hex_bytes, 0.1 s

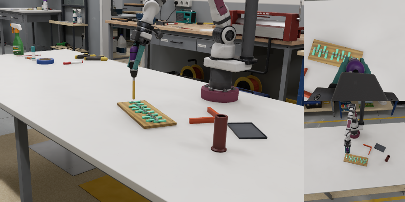R -70 277 1478, -29 94 -18, -53 0 85, 33. Camera 1213, 1 27 96, 100 -2 0

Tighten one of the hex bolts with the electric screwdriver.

800800800800800800B0E
